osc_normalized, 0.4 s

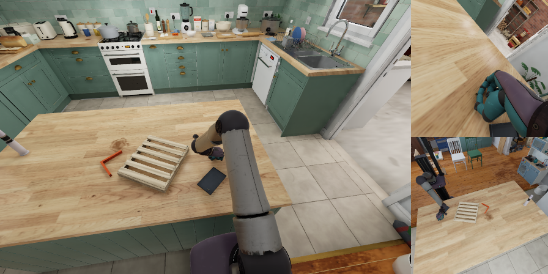R 620 0 1, 1 -3 -100, 35 -94 3, 0, tips 17 40 106, 19 51 107, 7 44 67, -10 41 60, -21 41 54. Base. Camera 24 143 809, 70 -9 -71, -13 -99 0

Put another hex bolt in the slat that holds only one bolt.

[-0.004, 0.001, -0.013, 0.000, 0.000, 0.000, 0.99, 0.000, 0.000, 0.000, 0.000, 0.000, 0.000, 0.000, 0.000, 0.000, 0.000, 0.000, 0.000, 0.000, 0.000, 0.000, 0.000, 0.000, 0.000]
